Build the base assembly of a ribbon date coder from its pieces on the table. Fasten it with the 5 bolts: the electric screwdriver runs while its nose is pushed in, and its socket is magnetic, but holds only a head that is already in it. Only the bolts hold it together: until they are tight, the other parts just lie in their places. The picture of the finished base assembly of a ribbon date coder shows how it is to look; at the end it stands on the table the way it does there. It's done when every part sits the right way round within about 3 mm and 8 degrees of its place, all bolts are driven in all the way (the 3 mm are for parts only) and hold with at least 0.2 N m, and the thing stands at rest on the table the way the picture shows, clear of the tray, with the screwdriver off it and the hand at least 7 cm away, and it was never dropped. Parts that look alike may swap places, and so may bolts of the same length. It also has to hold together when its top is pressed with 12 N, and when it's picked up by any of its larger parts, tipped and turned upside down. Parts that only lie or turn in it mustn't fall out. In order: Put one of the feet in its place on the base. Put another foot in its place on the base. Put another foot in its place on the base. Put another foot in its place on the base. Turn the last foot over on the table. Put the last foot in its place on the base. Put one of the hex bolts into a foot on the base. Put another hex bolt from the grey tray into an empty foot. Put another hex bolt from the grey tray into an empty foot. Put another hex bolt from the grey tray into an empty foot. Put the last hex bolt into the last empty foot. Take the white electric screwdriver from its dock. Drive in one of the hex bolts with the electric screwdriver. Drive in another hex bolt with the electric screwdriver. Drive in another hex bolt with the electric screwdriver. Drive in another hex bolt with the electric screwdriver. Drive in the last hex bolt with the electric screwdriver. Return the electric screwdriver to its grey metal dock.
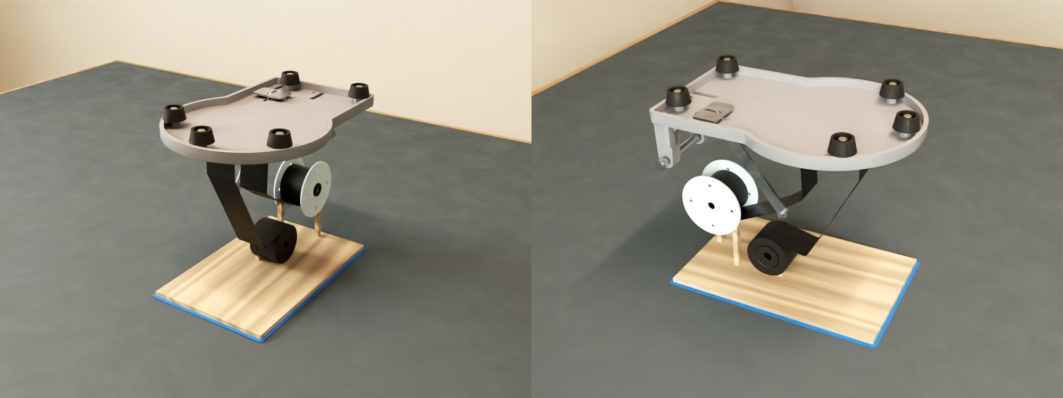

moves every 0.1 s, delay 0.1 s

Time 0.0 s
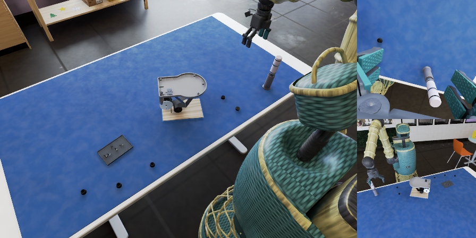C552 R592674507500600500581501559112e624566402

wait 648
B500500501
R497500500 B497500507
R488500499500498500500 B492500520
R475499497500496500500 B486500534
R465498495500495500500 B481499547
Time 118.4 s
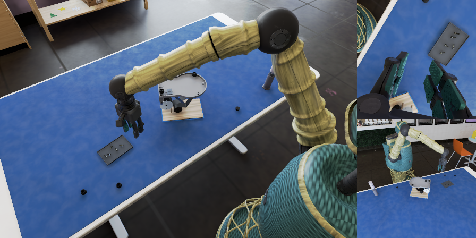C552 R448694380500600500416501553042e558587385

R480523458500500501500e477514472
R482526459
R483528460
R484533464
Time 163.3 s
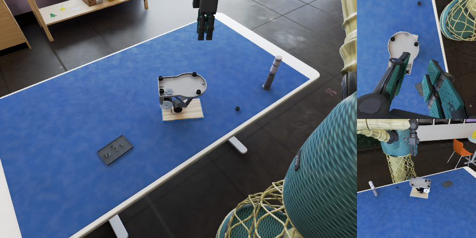C552 R519619439500600499505499400035e633557477

hold
hold
hold
hold
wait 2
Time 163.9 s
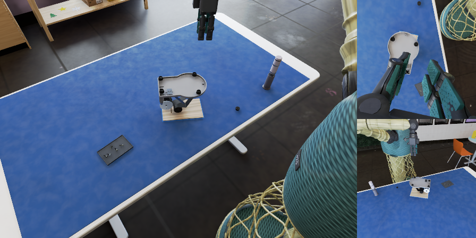C552 R519619439500600499505499400035e633557477

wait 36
R504500500
R510500502
R519508505500501500500e518517508
R528520508500504500500e525538516
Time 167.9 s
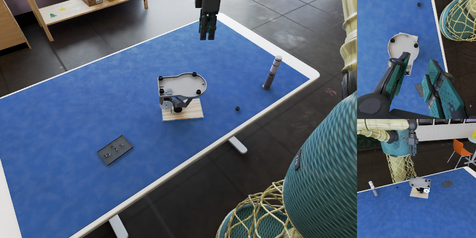C552 R522619440499600499504499400035e635558478

R534530511500511500500
R535536512500519499503
R531535509500524499500e530539509
R526533505500527499500
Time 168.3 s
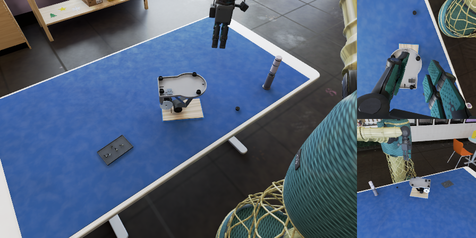C552 R536633444500600499484499401038e648575483

R521530504500528500500
R518528504501528500500
R518527504501529500500
R518527502500529500500
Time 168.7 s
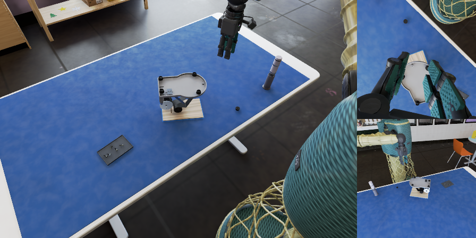C552 R546646446499600499445499417038e658590486

R517527501500528500500
R516528502501528500500
R516529502501528500500
R516530502501528500500
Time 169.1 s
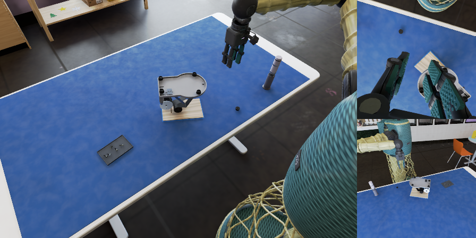C552 R553659448499600500415499448038e666604486

R515530502501529500500
R514530501501529500500
R513529501501528500500
R513530501501528499500
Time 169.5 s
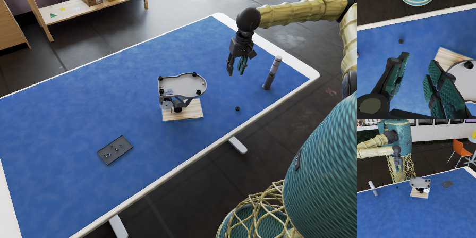C552 R559672449499600501401499489038e673620485

R512530501501528499500
R511530501502528500500
R510531501502528500500
R510531500501528499500
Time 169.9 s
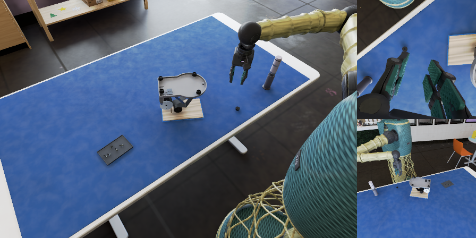C552 R564685449501600503405500531038e679631482

R509532500501529499500
R509535501502529499500
R510541501502527499500
R511547500501524499500
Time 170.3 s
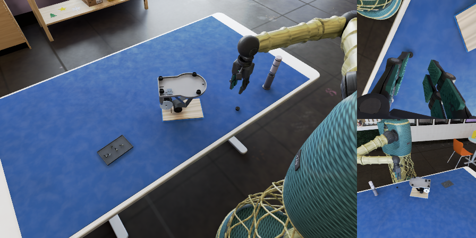C552 R569701450504600504427501568038e682635480

R509549499501518499500
R506546498501511499500
R503541499501506499500
R502532499e465452515
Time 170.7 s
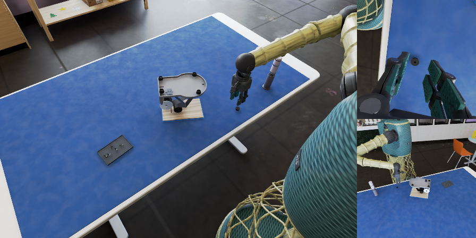C552 R572722450507600504445501584038e679630482

R500525500e461452513
R499522500e460460510
R499519499
R499516499
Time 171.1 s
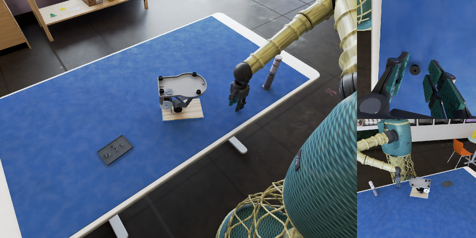C552 R573733450508600504446501584038e661609488

R499509499
hold
R499500499
hold
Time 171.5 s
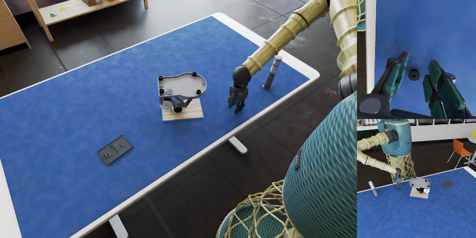C552 R572737450508600504446501584038e654606489

hold
R500499500
hold
hold
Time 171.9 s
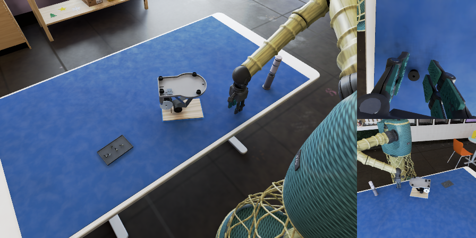C552 R572737450508600504446501584038e654606489

hold
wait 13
R500503500
R500506501
R500506501
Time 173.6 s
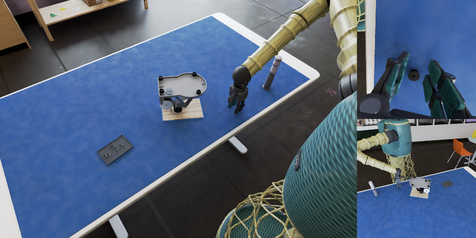C552 R572737450507600504446501584038e654606489

R500505500
R500504500
R499502500
R500501499
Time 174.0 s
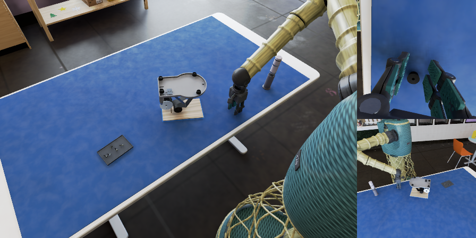C552 R572740450508600504446501584038e651605490

R500501499
hold
hold
R500500499501500500481
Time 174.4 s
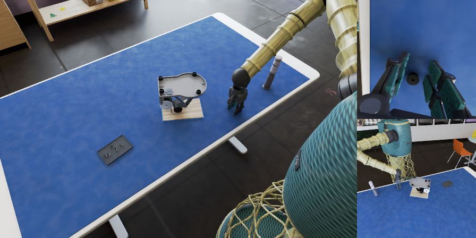C552 R572741450508600504446501584038e650605490

hold
R500499500500500500500
R500500500
hold
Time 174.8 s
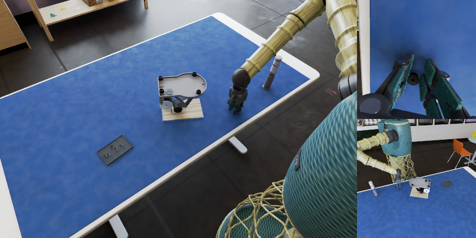C552 R572740450508600504446500584023e650605490

R500500499500500500495
hold
hold
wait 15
R500499501499500502500
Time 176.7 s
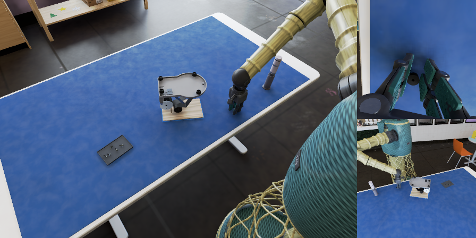C552 R572741450508600504446500584023e650605490

R501498501497500505500
R502497500496500507500e552534491
R502497500496500506500e558548486
R501499500497500505500e555555481
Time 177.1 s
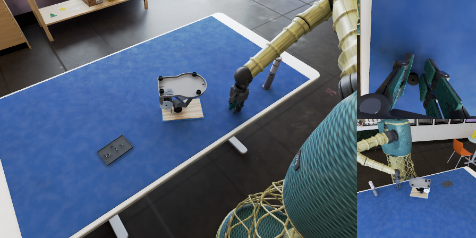C552 R573740451501600500446501584023e663613488

R499500498497500505500
R499498498497500505500e541548477
R501498500497500505500
R501498500498500505500
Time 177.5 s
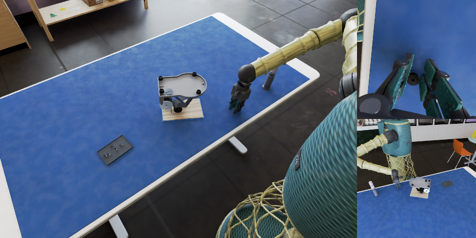C552 R573739451494600495446501584023e685635479

R501499500497500507500e526519484
R501496500492500512500e538520474
R503494501488500518500e548520465
R504494502486500522500
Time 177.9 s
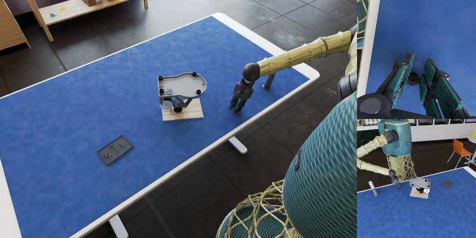C552 R573738451482598488446501584023e698645470

R505496502486500522500
R504497503486501523500e539535451
R504499503486501523500e531540450
R504499503486500522500
